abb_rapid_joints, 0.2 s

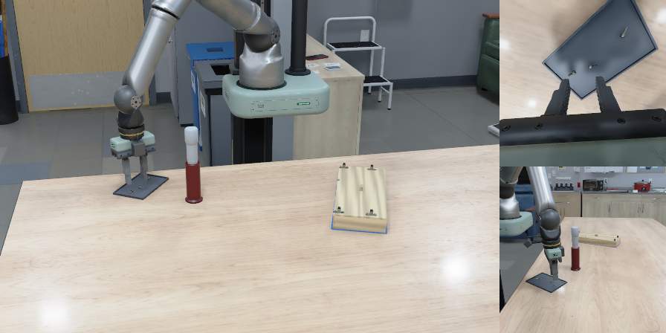R joints 47 53 -5 95 12 32 97, 390 -424 46, 3 2 -100, -39 92 1, 36. Torso joints 564. Base. Camera 2040 -420 771, -90 17 -39, 19 98 0
MoveAbsJ [47.2,52.9,-5.4,95.1,11.5,32.4,97.0], vmax, fine, tool0;
g_MoveTo 36.0;
Set_torso [563.8];
Set_base [0.0,0.0,0.0];

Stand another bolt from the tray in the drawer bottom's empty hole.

MoveAbsJ [50.6,52.2,-2.9,96.7,15.5,29.8,97.3], vmax, fine, tool0;
